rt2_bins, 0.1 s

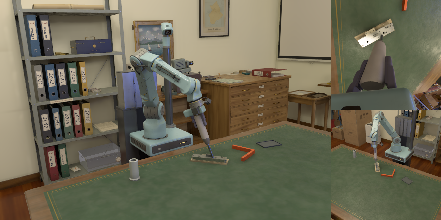R 564 3 203, 25 22 -94, 82 47 32, 37. Base. Camera 1635 -831 608, -84 49 -24, 51 86 -4

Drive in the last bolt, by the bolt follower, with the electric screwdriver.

0 126 126 127 130 125 128 159 128 128 128
